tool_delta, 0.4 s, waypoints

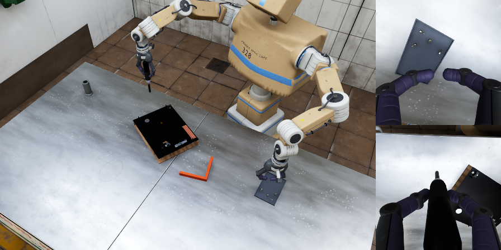R -214 1060 1286, 4 100 -3, 86 -5 -51, 22, tips 0 -19 145, 0 20 146. L 339 1174 721, -9 100 3, -100 -9 2, 12, tips 0 14 130, 0 -14 131. Base. Camera 1270, 0 75 66, 100 0 0

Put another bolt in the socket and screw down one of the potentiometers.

R500499500500500500485t500529485i500459475 L524485541511502531501t500500500i500501500 B500500500
